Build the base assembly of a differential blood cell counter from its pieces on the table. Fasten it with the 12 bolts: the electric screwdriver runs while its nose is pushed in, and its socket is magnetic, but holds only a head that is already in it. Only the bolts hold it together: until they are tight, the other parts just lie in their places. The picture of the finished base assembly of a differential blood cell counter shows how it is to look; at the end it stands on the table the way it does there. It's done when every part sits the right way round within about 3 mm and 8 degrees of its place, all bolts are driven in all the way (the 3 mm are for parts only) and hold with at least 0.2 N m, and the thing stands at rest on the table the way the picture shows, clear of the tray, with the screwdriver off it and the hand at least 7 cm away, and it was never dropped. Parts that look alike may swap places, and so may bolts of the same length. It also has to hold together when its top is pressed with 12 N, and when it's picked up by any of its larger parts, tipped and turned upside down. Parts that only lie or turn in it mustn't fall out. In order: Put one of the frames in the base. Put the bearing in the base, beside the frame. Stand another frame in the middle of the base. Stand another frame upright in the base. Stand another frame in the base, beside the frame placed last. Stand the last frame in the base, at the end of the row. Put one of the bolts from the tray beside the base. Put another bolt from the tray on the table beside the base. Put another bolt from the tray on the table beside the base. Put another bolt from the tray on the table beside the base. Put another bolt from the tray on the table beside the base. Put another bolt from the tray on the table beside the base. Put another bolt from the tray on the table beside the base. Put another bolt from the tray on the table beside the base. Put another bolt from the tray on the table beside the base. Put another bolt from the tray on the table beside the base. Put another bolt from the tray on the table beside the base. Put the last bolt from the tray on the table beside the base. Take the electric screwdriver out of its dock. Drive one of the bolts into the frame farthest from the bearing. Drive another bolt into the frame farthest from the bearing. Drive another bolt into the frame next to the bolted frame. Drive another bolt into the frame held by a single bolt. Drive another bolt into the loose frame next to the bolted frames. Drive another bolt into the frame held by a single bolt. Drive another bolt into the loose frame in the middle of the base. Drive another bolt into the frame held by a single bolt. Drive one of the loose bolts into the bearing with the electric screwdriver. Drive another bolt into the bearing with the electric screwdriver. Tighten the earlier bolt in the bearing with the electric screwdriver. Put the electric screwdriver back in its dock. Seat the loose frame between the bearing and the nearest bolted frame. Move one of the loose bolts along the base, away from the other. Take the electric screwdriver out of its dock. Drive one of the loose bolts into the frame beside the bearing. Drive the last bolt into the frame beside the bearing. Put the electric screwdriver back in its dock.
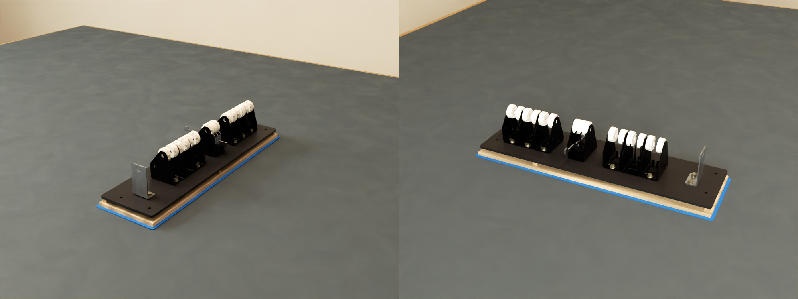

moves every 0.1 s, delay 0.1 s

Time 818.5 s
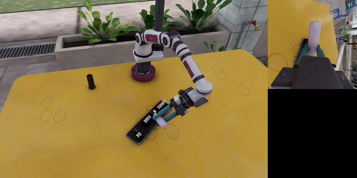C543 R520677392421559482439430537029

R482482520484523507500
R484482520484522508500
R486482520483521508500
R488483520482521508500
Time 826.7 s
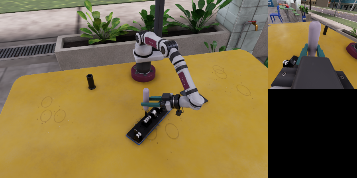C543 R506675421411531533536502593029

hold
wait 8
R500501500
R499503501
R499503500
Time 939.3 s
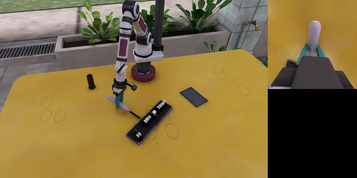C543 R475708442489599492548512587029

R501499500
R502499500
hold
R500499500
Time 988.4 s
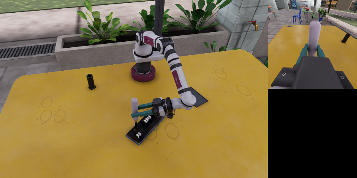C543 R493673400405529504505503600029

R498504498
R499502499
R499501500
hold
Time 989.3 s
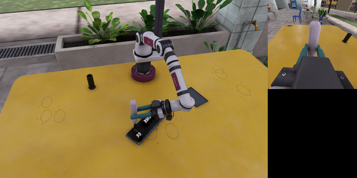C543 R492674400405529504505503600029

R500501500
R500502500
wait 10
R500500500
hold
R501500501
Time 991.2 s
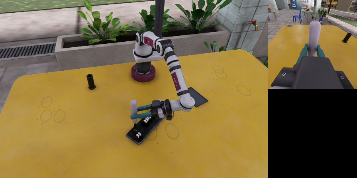C543 R492674400404529503505503600029

R499501500
hold
R499501499
R500500498
R501500499
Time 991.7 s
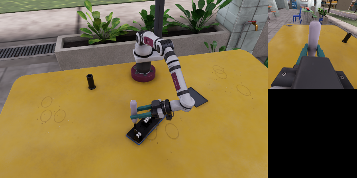C543 R492674400405530504505502600029

R502501499
R502501500
R502501501
hold
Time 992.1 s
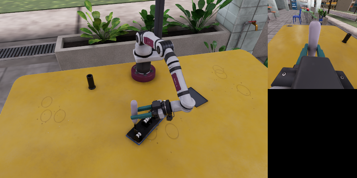C543 R492674399404529504505503600029

R500502500
R499502500
hold
hold
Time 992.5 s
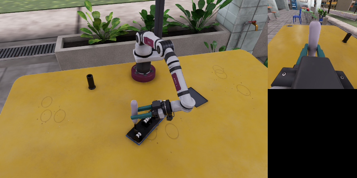C543 R492674400404529504505503600029

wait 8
R499500501
R498499502
R498500501
hold
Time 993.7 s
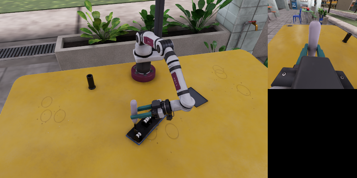C543 R492674400405530503505503600029

R499500498
hold
R501500498
R502501499
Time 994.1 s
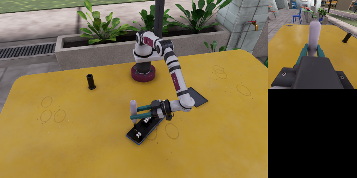C543 R492674399405530504505503600029

R502501501
R502501502
R501501502
R501501502
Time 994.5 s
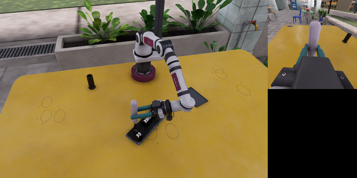C543 R492674400404529503505503600029

R500501502
R498501501
R497501500
hold
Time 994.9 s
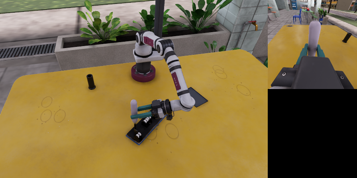C543 R492674400405529503505504600029

R498500499
R499501498
R501501499
R502502500
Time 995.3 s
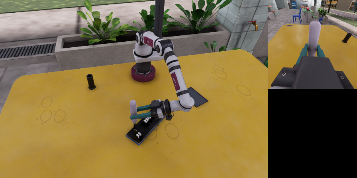C543 R491674400405530504505502600029

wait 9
R501501500
hold
R502501499
R502500500
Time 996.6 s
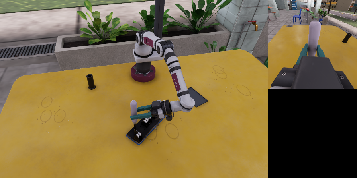C543 R492674400404529504505503600029

hold
R501501501
hold
R500501502
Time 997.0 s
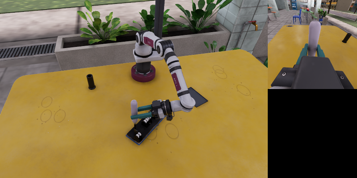C543 R492674400404529504505503600029

R499501502
hold
R498501501
R498501500
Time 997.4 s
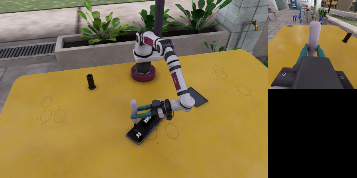C543 R492674400404529503505504600029

R498501499
R499500498
R500500498
R500501498
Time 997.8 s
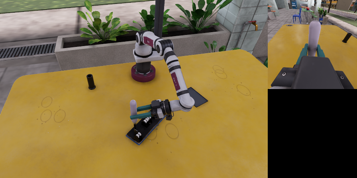C543 R492674400405530504505502600029

R501501498
R502501499
hold
R502501500
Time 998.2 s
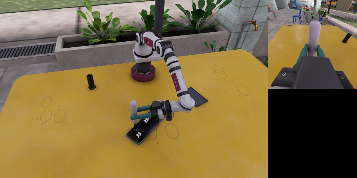C543 R492674399404529504505502600029

R502500501
hold
R500501501
R499501501
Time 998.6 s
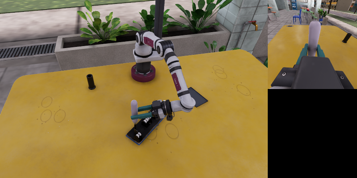C543 R492674399404529504505503600029

R498501501
hold
hold
hold
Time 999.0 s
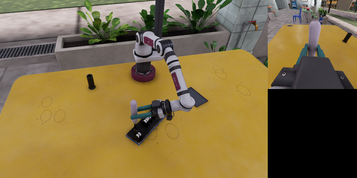C543 R492674400405530503505503600029

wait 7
R500499500
R501493501
R502485501
R502476500
R502473501
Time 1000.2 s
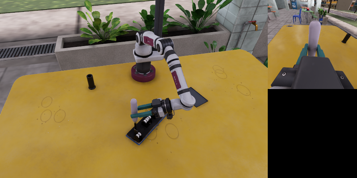C543 R492671400405530504505503600029

R504484503
R506499504
R503513502
R500519500
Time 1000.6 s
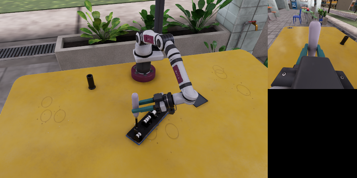C543 R494665401405530504505503600029

R499513499
hold
hold
hold
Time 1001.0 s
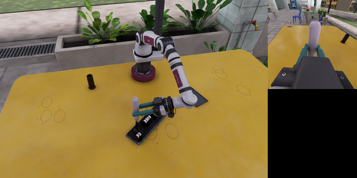C543 R494670401404529504505503600029

hold
hold
hold
hold
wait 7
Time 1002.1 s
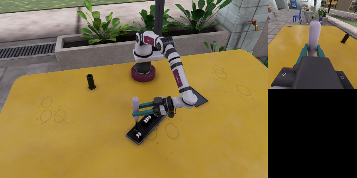C543 R494670401405530504505503600029

hold
hold
hold
hold
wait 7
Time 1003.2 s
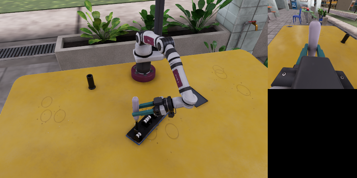C543 R494670401405530504505503600029

hold
hold
hold
hold
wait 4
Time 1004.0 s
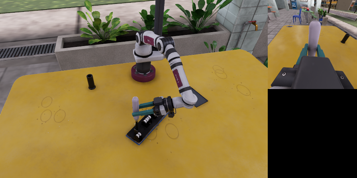C543 R494670401405530504505503600029

hold
hold
hold
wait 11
R499501499
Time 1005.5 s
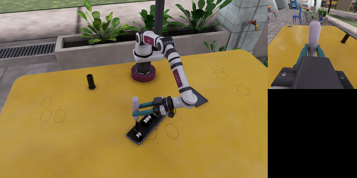C543 R494670401405530504505503600029

R496504498
R495506497
R496506498
R497505498
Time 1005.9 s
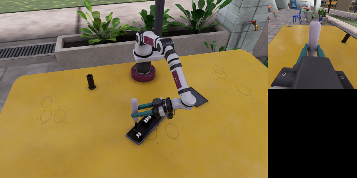C543 R493672400405529504505503600029

hold
hold
R500500500
R501501500
R501501500
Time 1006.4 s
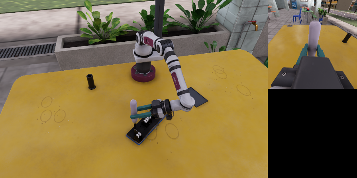C543 R492674400405530504505503600029

R500501500
R500501500
R501501500
R501502500
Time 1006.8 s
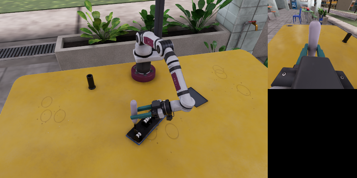C543 R492674399404529504505503600029

R500502500
hold
hold
hold
hold
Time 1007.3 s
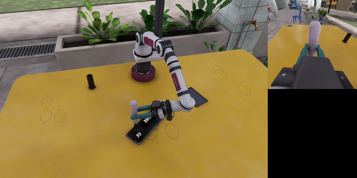C543 R492674399404529504505503600029

hold
hold
hold
hold
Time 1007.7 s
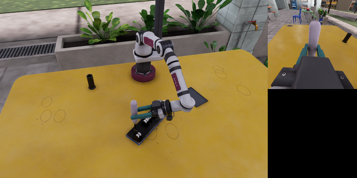C543 R492674399404529504505503600029

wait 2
R499500501
hold
R499500500
hold
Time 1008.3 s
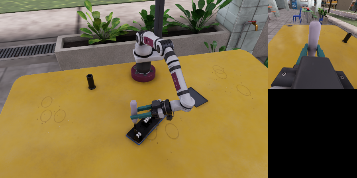C543 R492674400405530504505503600029

R499500499
R500500499
hold
R501500500
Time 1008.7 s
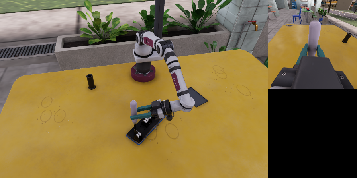C543 R492674399405529504505503600029

R501500501
R500500502
R499500502
hold
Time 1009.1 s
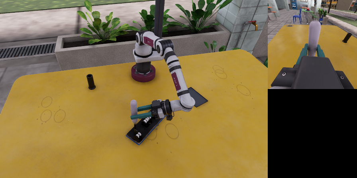C543 R492674400404529503504503600029

R498500501
R498501500
R498501499
R500501499
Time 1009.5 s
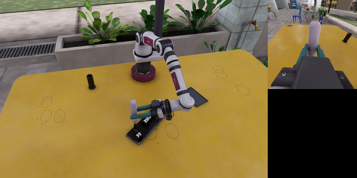C543 R492674400405530504505503600029

R501502499
hold
R501501500
hold
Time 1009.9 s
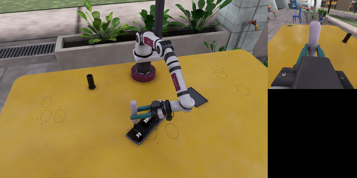C543 R492674399404529504505503600029

hold
hold
hold
hold
hold
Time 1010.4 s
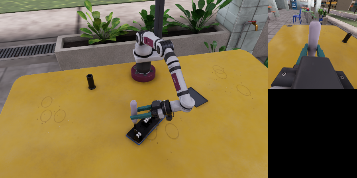C543 R492674400404529504505503600029

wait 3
R501501499
R501500498
R501500499
R501501500
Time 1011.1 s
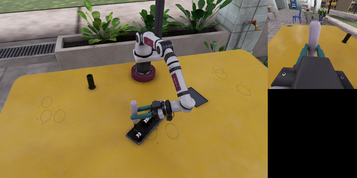C543 R492674399404529504505502600029

R501501501
R500501502
hold
R499501501
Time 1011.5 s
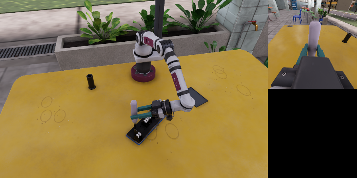C543 R492674400404529503504504600029

R498501501
R498501500
R499500499
R499500498
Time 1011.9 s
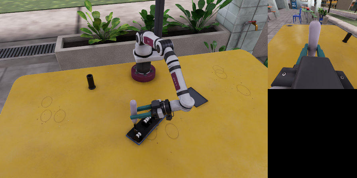C543 R492674400405530504505503600029

R500501497
R501501498
R502501499
R502500500
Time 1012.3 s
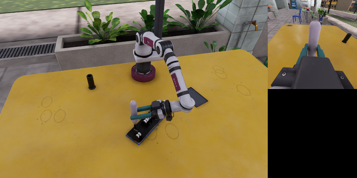C543 R492674399404529504505502600029

R502500501
R501502501
R499503501
hold
